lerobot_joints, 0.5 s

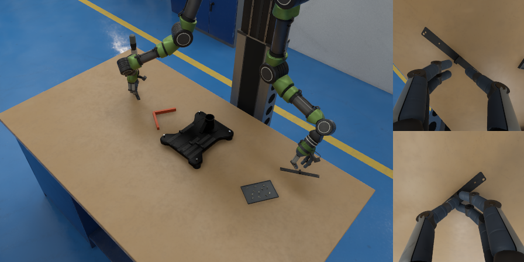R joints 36 12 56 -36 -89 -58, 360 -503 19, 0 0 -100, 88 48 0, 0, tips 0 -7 144, 12 9 146, -12 0 144. L joints 82 -8 86 38 -91 69, 188 501 50, 0 1 -100, 91 -42 0, 24, tips 0 21 145, 12 -20 146, -12 -20 147. Torso joints 778. Base. Camera 1298 857 1330, -52 -48 -71, -69 72 2
{"right_j1.pos": 36.1, "right_j2.pos": 12.4, "right_j3.pos": 56.2, "right_j4.pos": -35.7, "right_j5.pos": -88.6, "right_j6.pos": -57.6, "right_grip.pos": 0, "right_thumb_x.pos": 0.0, "right_thumb_y.pos": -7.2, "right_thumb_z.pos": 144.3, "right_index_x.pos": 11.5, "right_index_y.pos": 9.3, "right_index_z.pos": 146.2, "right_middle_x.pos": -11.5, "right_middle_y.pos": 0.5, "right_middle_z.pos": 144.2, "left_j1.pos": 82.1, "left_j2.pos": -7.9, "left_j3.pos": 85.5, "left_j4.pos": 37.9, "left_j5.pos": -90.7, "left_j6.pos": 69.2, "left_grip.pos": 19, "left_thumb_x.pos": 0.0, "left_thumb_y.pos": 21.3, "left_thumb_z.pos": 145.2, "left_index_x.pos": 11.5, "left_index_y.pos": -20.2, "left_index_z.pos": 146.3, "left_middle_x.pos": -11.5, "left_middle_y.pos": -20.3, "left_middle_z.pos": 146.5, "t1.pos": 777.8, "forward.pos": 0.0, "left.pos": 0.0, "turn_left.pos": 0.0}

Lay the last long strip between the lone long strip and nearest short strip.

{"right_j1.pos": 31.0, "right_j2.pos": 7.5, "right_j3.pos": 70.2, "right_j4.pos": -29.1, "right_j5.pos": -99.5, "right_j6.pos": -51.8, "right_grip.pos": 0, "right_thumb_x.pos": 0.0, "right_thumb_y.pos": 1.8, "right_thumb_z.pos": 139.7, "right_index_x.pos": 11.5, "right_index_y.pos": -2.7, "right_index_z.pos": 141.2, "right_middle_x.pos": -11.5, "right_middle_y.pos": -4.0, "right_middle_z.pos": 141.8, "left_j1.pos": 82.1, "left_j2.pos": -7.9, "left_j3.pos": 85.5, "left_j4.pos": 37.9, "left_j5.pos": -90.6, "left_j6.pos": 69.2, "left_grip.pos": 19, "left_thumb_x.pos": 0.0, "left_thumb_y.pos": 21.5, "left_thumb_z.pos": 145.1, "left_index_x.pos": 11.5, "left_index_y.pos": -20.3, "left_index_z.pos": 146.3, "left_middle_x.pos": -11.5, "left_middle_y.pos": -20.4, "left_middle_z.pos": 146.5, "t1.pos": 777.8, "forward.pos": 0.0, "left.pos": 0.0, "turn_left.pos": 0.0}
